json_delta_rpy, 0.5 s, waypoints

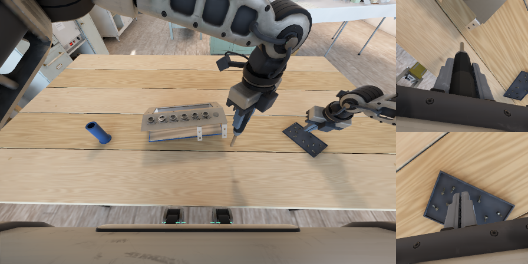R 445 -461 37, 24 -9 -97, -35 -94 0, 2. L 350 -120 202, 0 0 -100, 60 -80 0, 28. Base. Head 0 55. Camera 112 0 488, 57 0 -82, 0 -100 0

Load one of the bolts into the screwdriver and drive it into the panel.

{"right": {"position": {"x": -2.0, "y": 3.7, "z": 14.1}, "rotation": {"roll": 0.5, "pitch": 0.1, "yaw": 0.0}, "grip": 0.00}, "left": {"position": {"x": -0.5, "y": 0.1, "z": 0.9}, "grip": 0.00}}
